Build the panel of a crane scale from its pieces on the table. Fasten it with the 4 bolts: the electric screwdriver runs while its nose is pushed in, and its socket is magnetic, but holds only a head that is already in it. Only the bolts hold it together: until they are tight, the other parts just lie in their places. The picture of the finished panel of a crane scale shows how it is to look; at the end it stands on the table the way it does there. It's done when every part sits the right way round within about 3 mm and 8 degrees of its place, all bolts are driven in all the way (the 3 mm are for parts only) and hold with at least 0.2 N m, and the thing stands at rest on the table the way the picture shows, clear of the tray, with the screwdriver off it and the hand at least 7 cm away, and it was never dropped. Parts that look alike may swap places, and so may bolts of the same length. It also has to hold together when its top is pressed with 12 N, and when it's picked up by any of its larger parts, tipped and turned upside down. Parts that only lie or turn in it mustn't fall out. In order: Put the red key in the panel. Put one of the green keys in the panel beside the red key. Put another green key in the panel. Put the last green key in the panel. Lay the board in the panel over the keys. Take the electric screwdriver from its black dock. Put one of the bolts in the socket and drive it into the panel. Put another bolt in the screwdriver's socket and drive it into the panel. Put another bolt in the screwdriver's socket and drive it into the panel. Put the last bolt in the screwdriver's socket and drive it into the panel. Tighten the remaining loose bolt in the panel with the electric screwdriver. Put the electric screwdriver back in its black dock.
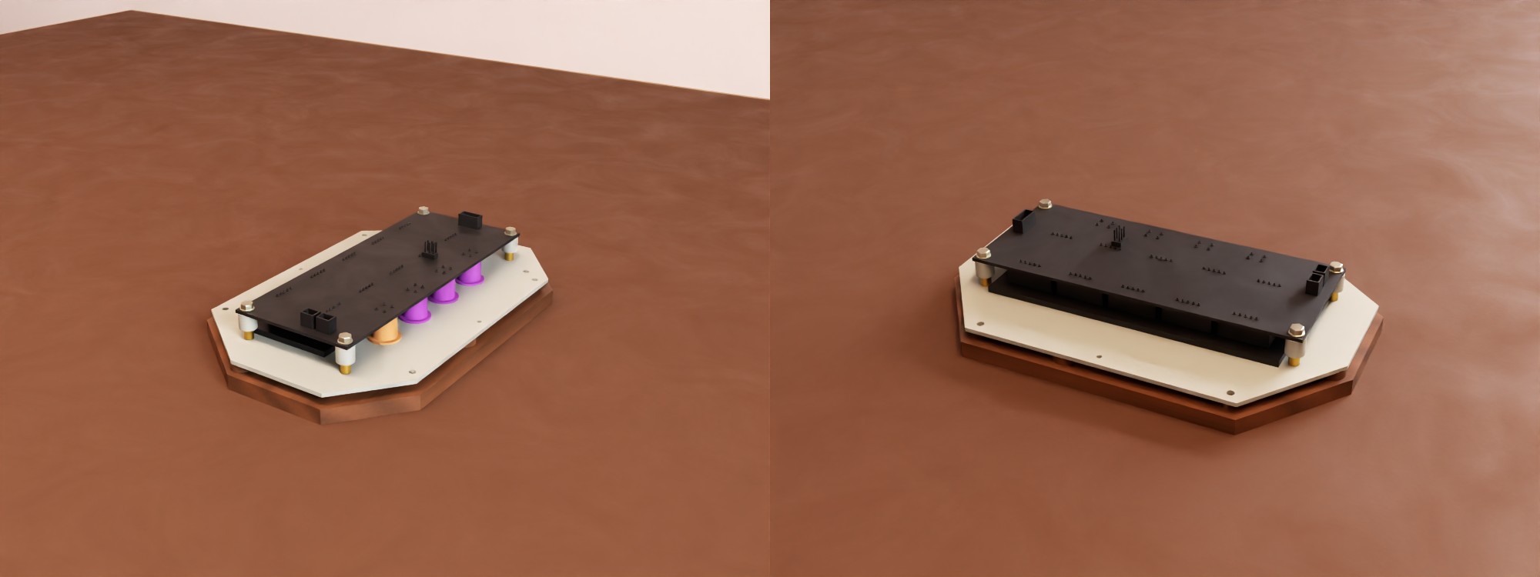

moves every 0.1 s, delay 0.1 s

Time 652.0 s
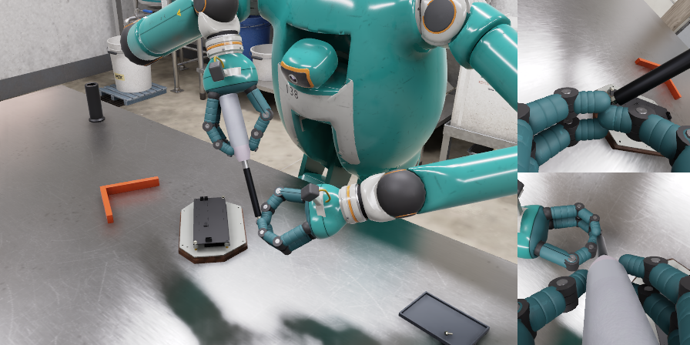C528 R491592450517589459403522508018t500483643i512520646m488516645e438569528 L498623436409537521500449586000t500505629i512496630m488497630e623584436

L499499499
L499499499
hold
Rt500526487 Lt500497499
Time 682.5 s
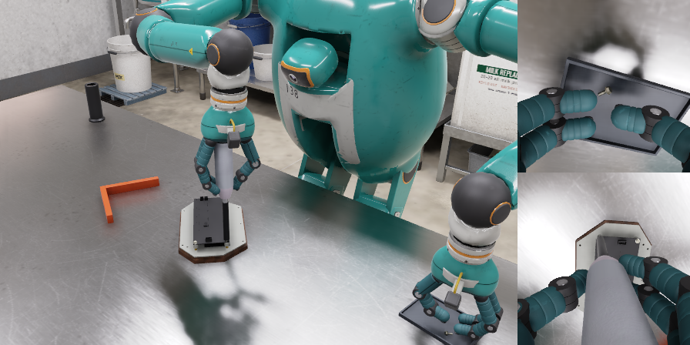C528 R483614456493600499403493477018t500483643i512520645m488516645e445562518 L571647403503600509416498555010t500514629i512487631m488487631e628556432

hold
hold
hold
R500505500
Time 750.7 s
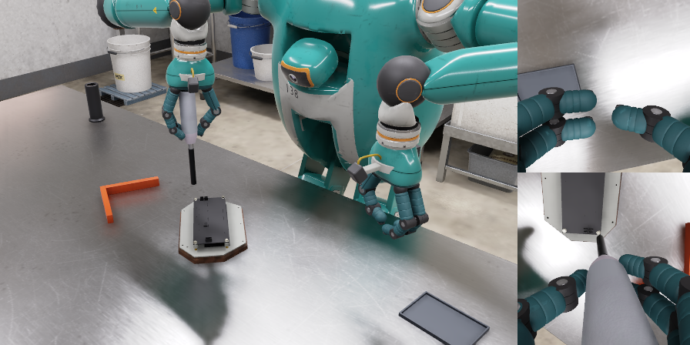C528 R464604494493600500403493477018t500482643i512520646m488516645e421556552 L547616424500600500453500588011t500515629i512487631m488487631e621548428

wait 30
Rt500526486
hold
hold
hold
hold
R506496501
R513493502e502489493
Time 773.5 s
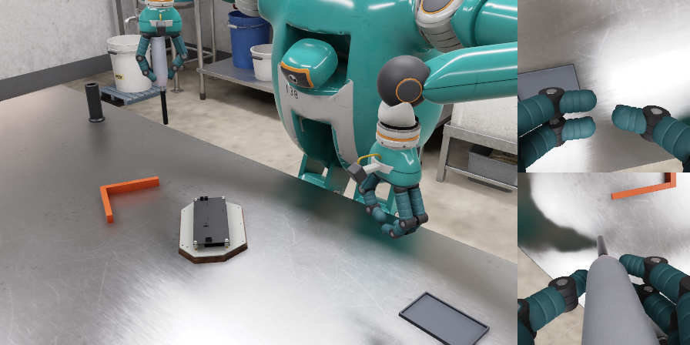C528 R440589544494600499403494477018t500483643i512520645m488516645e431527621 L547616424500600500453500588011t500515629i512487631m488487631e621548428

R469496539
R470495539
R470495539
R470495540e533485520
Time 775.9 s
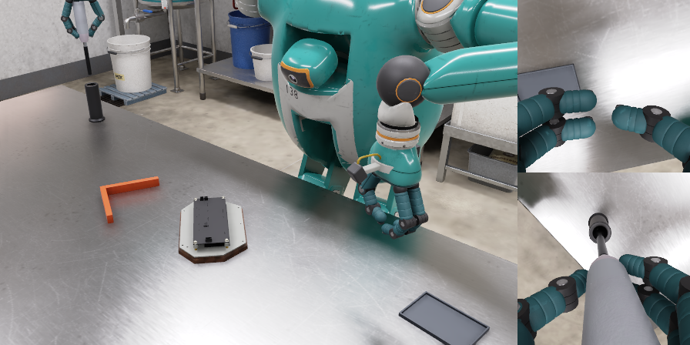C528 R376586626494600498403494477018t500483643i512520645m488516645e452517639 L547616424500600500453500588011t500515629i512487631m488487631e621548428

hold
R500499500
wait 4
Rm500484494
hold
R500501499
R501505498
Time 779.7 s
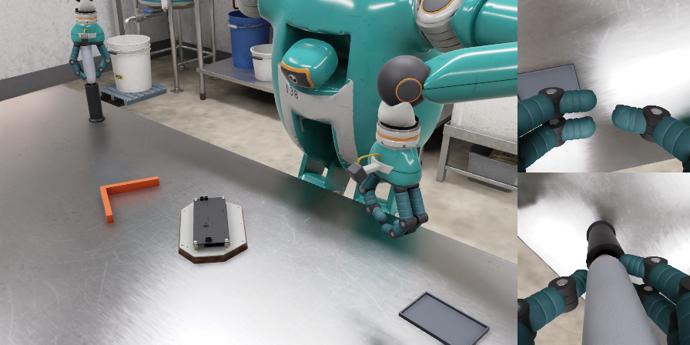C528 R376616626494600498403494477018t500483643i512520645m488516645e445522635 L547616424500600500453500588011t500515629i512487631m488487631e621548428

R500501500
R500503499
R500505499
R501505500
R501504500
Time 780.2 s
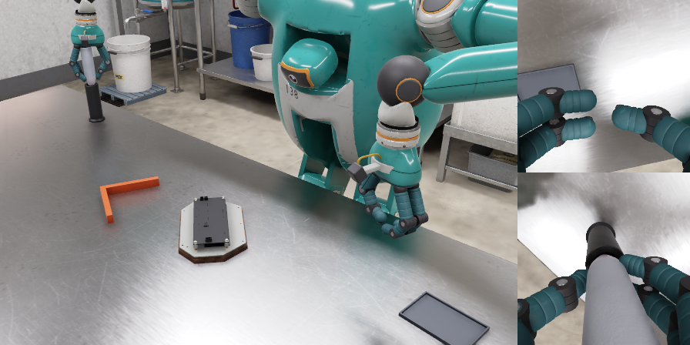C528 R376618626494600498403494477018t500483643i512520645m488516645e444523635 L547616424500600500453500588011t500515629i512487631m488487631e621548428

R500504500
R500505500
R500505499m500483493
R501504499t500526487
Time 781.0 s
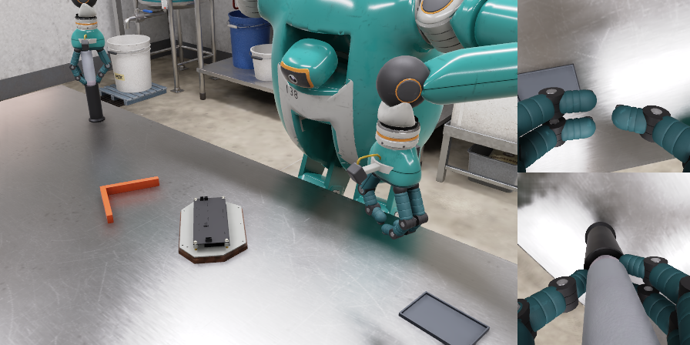C528 R376620626494600498403494477018t500483643i512520645m488516645e443523634 L547616424500600500453500588011t500515629i512487631m488487631e621548428

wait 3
R501500499t500514494i500485494m500491497
Rt500500501i500499500m500499500
Rt500499500i500501500m500501500
Rt500499500i500501500m500501500
hold
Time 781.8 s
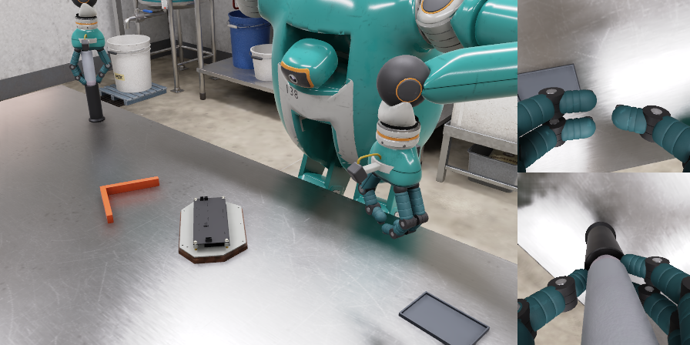C528 R376620626494600499403494477023t500481644i512523646m488518646e443523634 L547616424500600500453500588011t500515629i512487631m488487631e621548428

Rt500499500i500501500m500501500
Rt500488501i500510500m500513500
Rt500484501i500512500m500516500
Rt500489501i500511500m500515500
Ri500504501m500506501
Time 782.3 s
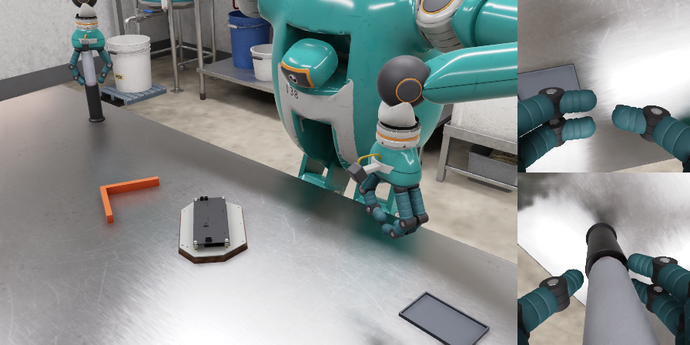C528 R376620626494600498403494477045t500469645i512532646m488530646e443523634 L547616424500600500453500588011t500515629i512487631m488487631e621548428

Ri500499501m500500501
Ri500498500
Rt500493501i500505500m500505500
hold
Rt500494500
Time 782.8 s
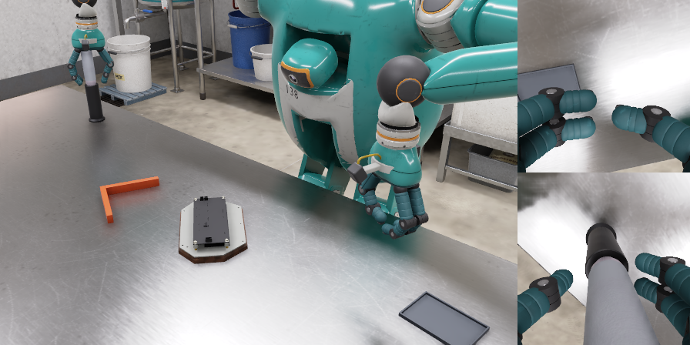C528 R376620626494600498403494477057t500462646i512536647m488536647e443523634 L547616424500600500453500588011t500515629i512487631m488487631e621548428

Rm500503500
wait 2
R500499500t500498500i500502500m500502500
R500497500
R500493499i500502500m500502500
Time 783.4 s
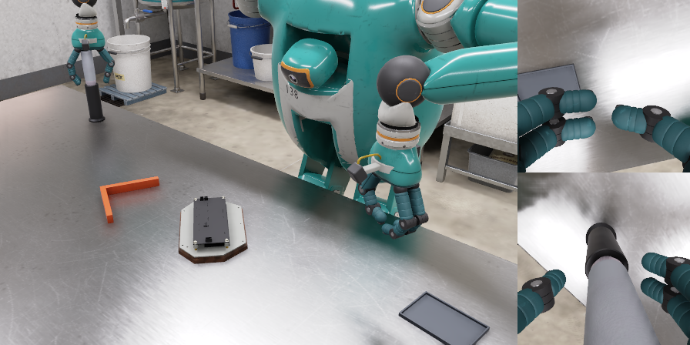C528 R376619626494600498403494477064t500459645i512540647m488540647e444523634 L547616424500600500453500588011t500515629i512487631m488487631e621548428

R501488499
R501481500
R500474500
R500468501
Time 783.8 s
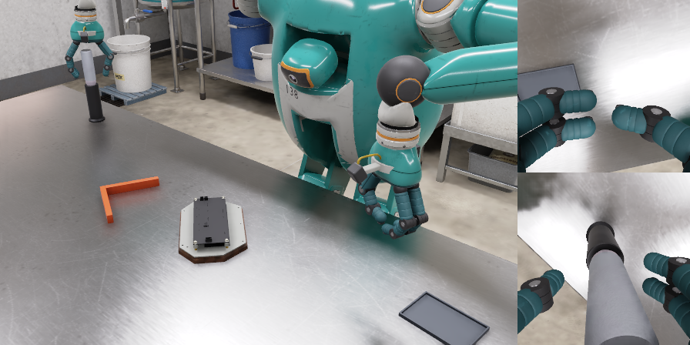C528 R376612626494600498403493477065t500458645i512540647m488541647e446521636 L547616424500600500453500588011t500515629i512487631m488487631e621548428

R500463501
R500462500
R500465500
R500472500
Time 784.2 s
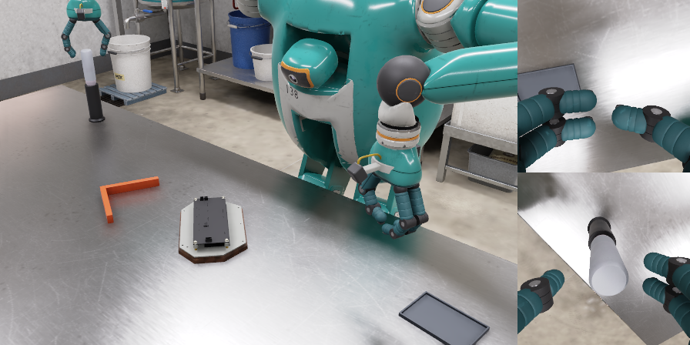C528 R376596626494600498403493477065t500458645i512541647m488541647e451518638 L547616424500600500453500588011t500515629i512487631m488487631e621548428

R500481500
R500489500
hold
hold
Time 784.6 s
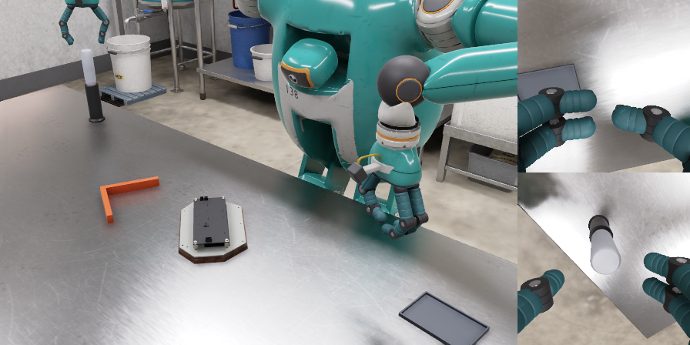C528 R376590626494600498403494477065t500458645i512541647m488541647e452517638 L547616424500600500453500588011t500515629i512487631m488487631e621548428

hold
hold
hold
hold
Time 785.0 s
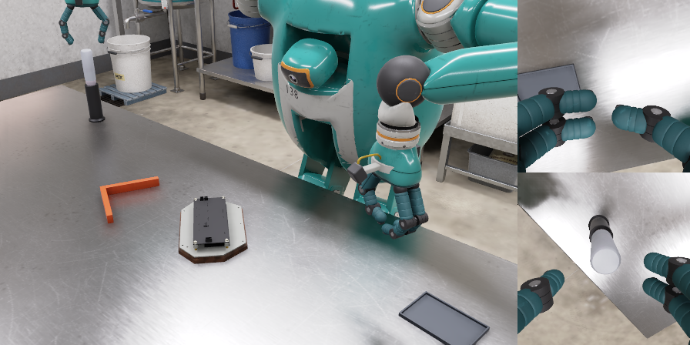C528 R376590626494600498403494477065t500458645i512541647m488541647e452517638 L547616424500600500453500588011t500515629i512487631m488487631e621548428

hold
hold
hold
hold
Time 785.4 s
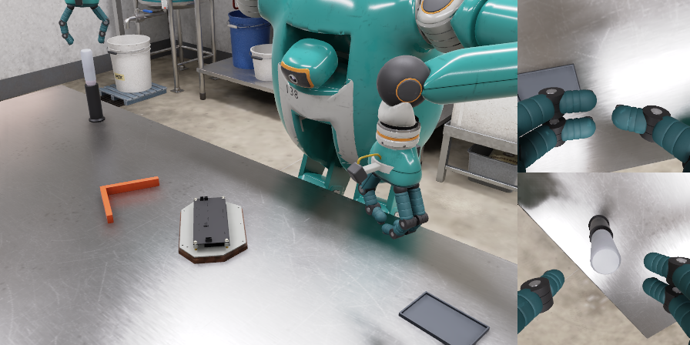C528 R376590626494600498403494477065t500458645i512541647m488541647e452517638 L547616424500600500453500588011t500515629i512487631m488487631e621548428

done
